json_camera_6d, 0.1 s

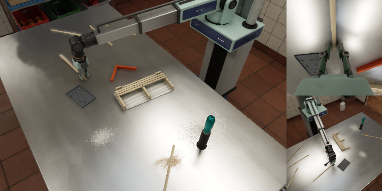R -350 -116 1391, -1 66 75, 73 -51 45, 24. Base. Camera 987, 0 -66 -75
{"arm": {"position": [-0.350, -0.116, 1.391], "rotation": [-0.679, -0.557, 0.479, 0.734, -0.505, 0.453], "gripper": 0.024}, "base": [0.000, 0.000, 0.000]}

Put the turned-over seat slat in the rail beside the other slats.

{"arm": {"position": [-0.375, -0.143, 1.403], "rotation": [-0.678, -0.557, 0.481, 0.735, -0.505, 0.452], "gripper": 0.029}, "base": [0.000, 0.000, 0.000]}
